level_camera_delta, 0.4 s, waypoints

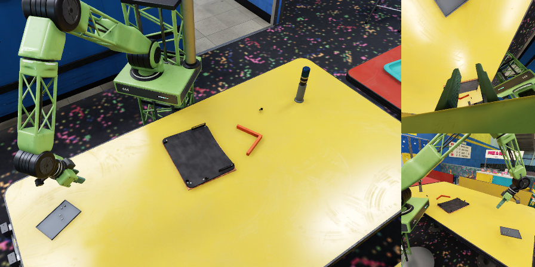R -478 1038 750, 22 89 40, -67 -16 73, 33. Base. Camera 1971, -2 73 68, 100 3 0

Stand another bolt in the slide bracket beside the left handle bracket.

R428594459530504460494 B500500500
